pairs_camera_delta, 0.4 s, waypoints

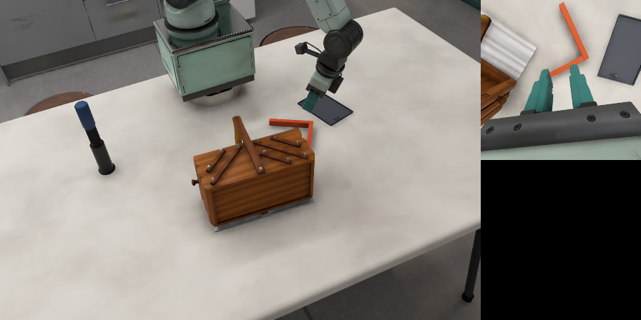R 191 -156 1245, -22 57 80, 47 -66 59, 28. Camera 920, -8 -71 -70

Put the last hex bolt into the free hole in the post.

position x=+37 y=-9 z=+50 rotation rx=+0.9 ry=-29.6 rz=-9.4
